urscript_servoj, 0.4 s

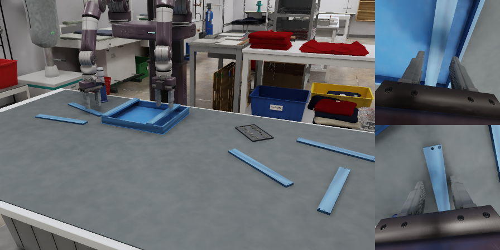R joints -15 73 20 62 0 25 122, 501 -70 42, 0 0 -100, 96 -28 0, 50. L joints 15 59 26 77 0 18 -15, 459 300 81, 0 0 -100, 0 100 0, 50. Torso joints 830. Base. Camera 1643 933 532, -85 -37 -38, -40 92 0
servoj([-0.2644, 1.2708, 0.3526, 1.0827, -0.0046, 0.4298, 2.1211]) # right
rq_move(120) # right
servoj([0.2703, 1.0332, 0.4533, 1.3467, -0.0013, 0.3106, -0.2633]) # left
rq_move(119) # left
set_torso([0.830])
set_base([0.000, 0.000, 0.0000])

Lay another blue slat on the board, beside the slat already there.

servoj([-0.2635, 1.2949, 0.3455, 1.0612, -0.0056, 0.4358, 2.1301]) # right
set_base([0.000, 0.000, 0.0001])
